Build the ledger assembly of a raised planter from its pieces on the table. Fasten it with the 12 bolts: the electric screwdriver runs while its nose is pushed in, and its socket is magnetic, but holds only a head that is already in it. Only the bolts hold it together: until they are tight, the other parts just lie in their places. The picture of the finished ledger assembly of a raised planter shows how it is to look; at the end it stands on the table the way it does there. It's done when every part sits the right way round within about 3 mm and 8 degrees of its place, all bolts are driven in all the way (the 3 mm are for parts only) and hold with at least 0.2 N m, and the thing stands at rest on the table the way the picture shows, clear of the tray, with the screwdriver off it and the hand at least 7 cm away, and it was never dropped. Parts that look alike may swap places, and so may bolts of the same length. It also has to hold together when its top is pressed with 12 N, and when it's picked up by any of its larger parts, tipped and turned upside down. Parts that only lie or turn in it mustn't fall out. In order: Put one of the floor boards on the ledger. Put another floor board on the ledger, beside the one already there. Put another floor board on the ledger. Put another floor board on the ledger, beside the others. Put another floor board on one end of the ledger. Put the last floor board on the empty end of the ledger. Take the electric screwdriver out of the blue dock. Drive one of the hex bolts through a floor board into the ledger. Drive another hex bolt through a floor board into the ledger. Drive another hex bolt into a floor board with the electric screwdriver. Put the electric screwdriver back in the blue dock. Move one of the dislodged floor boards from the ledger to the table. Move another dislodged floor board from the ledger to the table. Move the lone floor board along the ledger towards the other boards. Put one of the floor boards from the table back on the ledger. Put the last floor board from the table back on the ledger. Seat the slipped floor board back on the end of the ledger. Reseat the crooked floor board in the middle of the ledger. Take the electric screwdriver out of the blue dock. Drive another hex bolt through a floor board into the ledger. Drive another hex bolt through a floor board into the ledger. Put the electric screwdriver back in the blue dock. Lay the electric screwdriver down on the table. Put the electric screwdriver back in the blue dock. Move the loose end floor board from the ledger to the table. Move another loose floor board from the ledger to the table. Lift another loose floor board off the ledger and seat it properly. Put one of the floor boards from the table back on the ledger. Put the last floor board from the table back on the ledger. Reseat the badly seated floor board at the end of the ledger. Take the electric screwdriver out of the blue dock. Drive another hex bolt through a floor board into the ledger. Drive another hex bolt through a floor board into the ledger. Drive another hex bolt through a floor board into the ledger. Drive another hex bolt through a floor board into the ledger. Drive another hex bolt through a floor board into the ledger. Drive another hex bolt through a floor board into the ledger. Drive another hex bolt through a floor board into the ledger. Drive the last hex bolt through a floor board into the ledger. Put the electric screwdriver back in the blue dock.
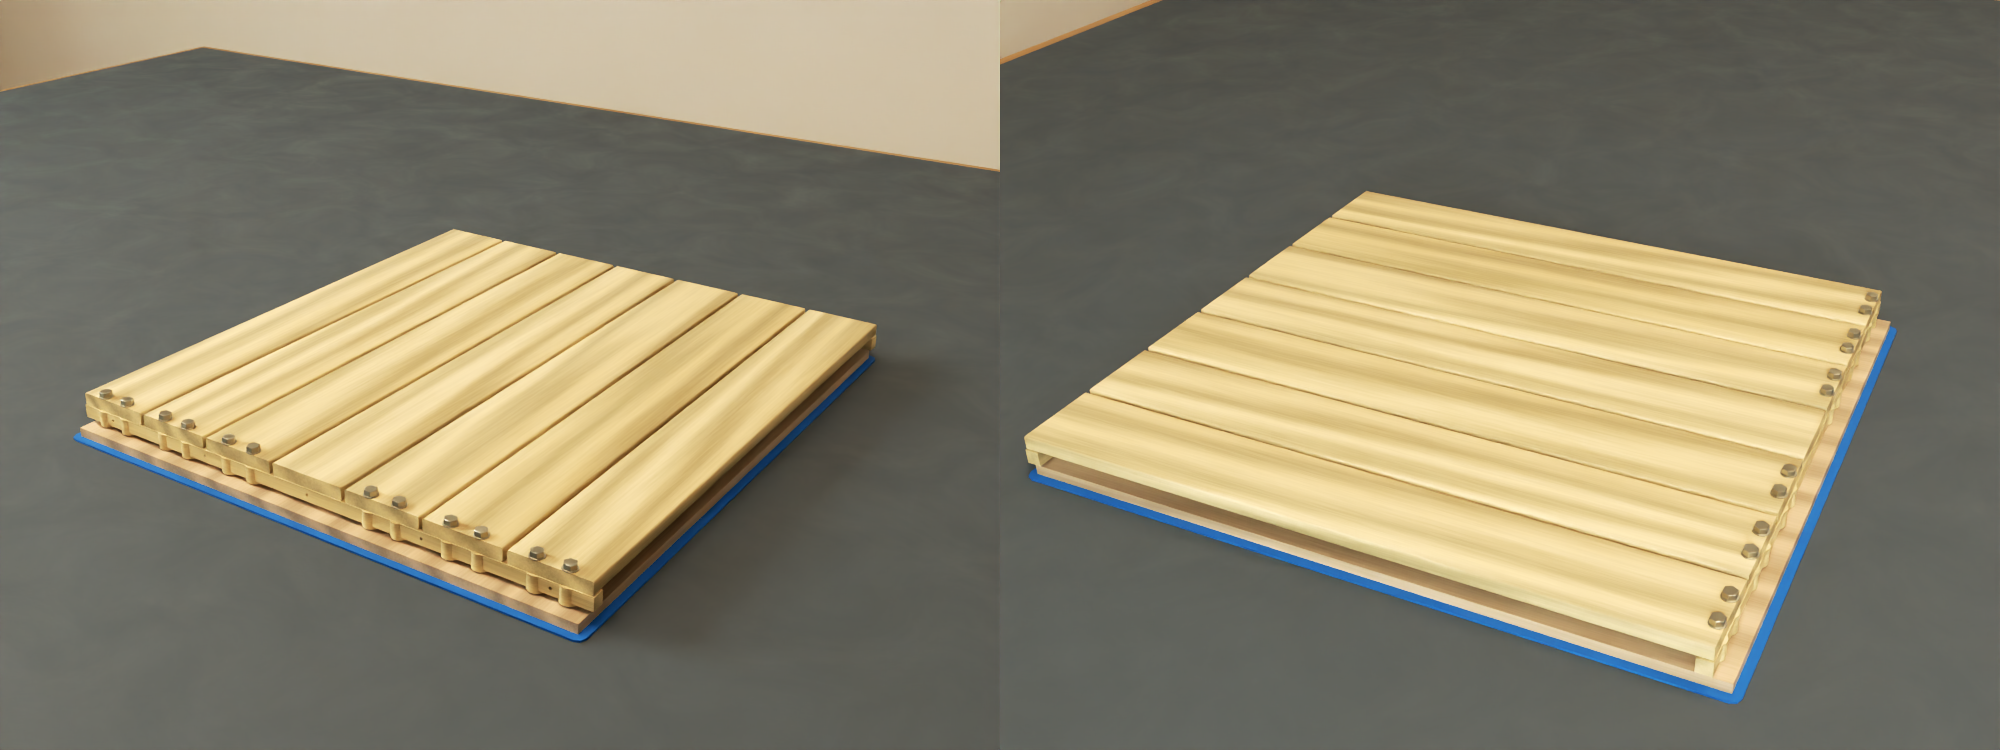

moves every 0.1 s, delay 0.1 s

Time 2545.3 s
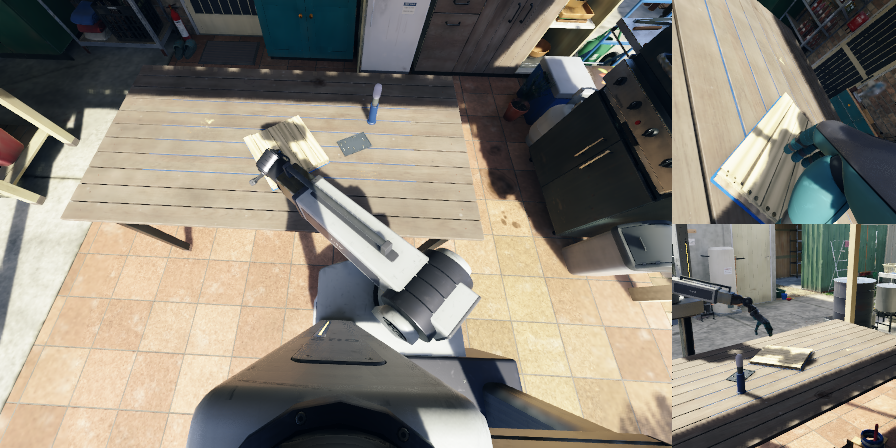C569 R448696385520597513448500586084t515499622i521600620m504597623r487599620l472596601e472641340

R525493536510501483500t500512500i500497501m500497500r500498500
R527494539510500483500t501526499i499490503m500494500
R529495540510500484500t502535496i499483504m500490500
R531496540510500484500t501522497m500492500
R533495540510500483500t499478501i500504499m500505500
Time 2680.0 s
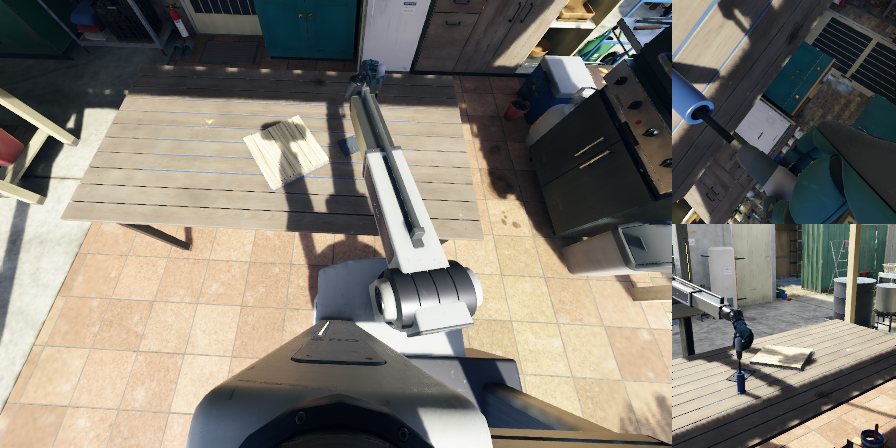C569 R545662477585521548448521583026t516526622i521569623m505565624r489564619l473566608e521638407

hold
hold
R501503500
R500511499
R500517499
R501519500
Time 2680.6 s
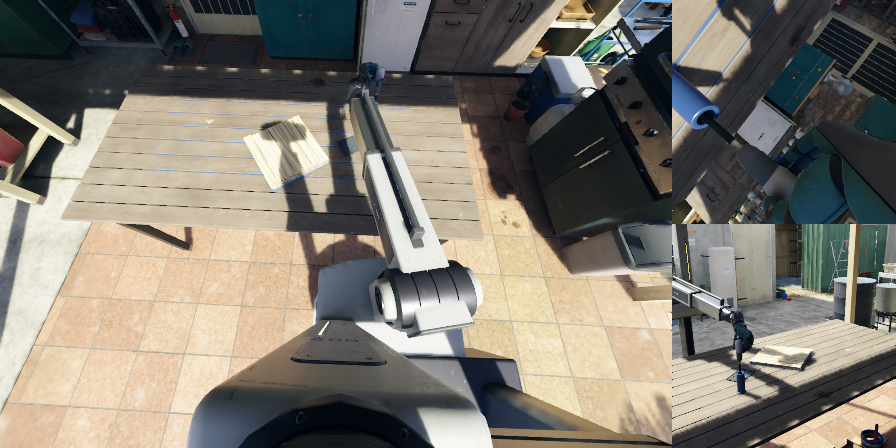C569 R545666477585521548448522583026t516526622i521569623m505565624r489564619l473566608e521641407

R501519500
R501520499
R501519499
R500519500
R500515501
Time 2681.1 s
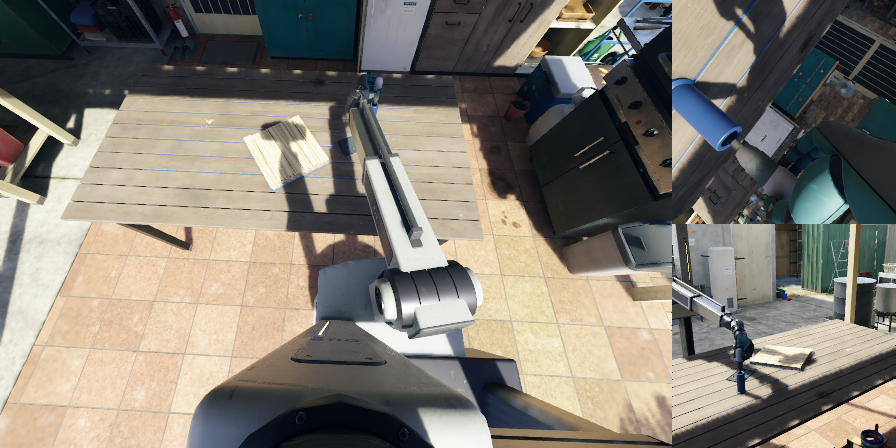C569 R545677477585521548448521583026t516526622i521569623m505565624r489564619l473566608e521651407

hold
hold
R501499499
Rt501540479
R501500500
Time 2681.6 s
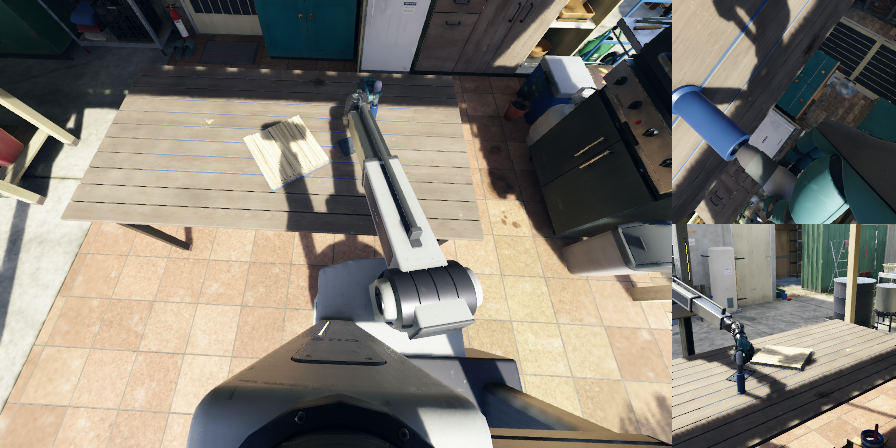C569 R545679477585521548448522583026t516526622i521569623m505565624r489564619l473566608e520652407

R501502501
R501503501
R500504500
R500504499
R501503499
